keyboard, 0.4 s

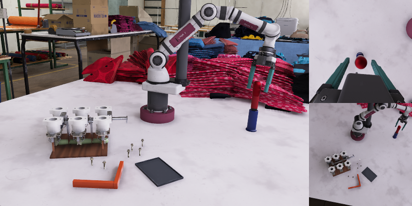R 455 297 1202, -19 97 -18, -68 0 74, 69. Camera 495, 1 30 95, 100 -3 0

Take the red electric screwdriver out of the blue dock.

> a9 f47 s8 x13
